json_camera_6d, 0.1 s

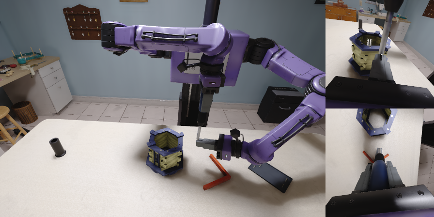R 147 -11 544, 1 83 56, 8 -56 83, 34. L 153 142 644, -90 -7 43, 40 -50 76, 2. Base. Camera 620, 1 -83 -56
{"right": {"position": [0.147, -0.011, 0.544], "rotation": [-0.997, -0.035, 0.069, 0.077, -0.560, 0.825], "gripper": 0.034}, "left": {"position": [0.153, 0.142, 0.644], "rotation": [-0.165, -0.861, -0.481, 0.402, -0.504, 0.764], "gripper": 0.002}, "base": [0.000, 0.000, 0.000]}

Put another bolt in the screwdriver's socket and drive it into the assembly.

{"right": {"position": [0.147, -0.005, 0.549], "rotation": [-0.997, -0.036, 0.067, 0.076, -0.559, 0.826], "gripper": 0.025}, "left": {"position": [0.153, 0.140, 0.644], "rotation": [-0.154, -0.859, -0.489, 0.402, -0.506, 0.763], "gripper": 0.003}, "base": [0.000, 0.000, 0.000]}
